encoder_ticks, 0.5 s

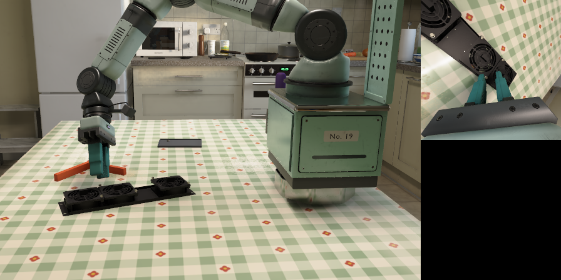R joints 21 66 19 85 20 44 -12, 523 9 63, -7 54 -84, 28 82 50, 24. Camera 362 1009 400, -10 -96 -25, -100 10 1
2286,2795,2264,3015,2278,2545,1908,24

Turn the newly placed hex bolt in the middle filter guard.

2106,2721,2162,3081,2011,2413,1737,24
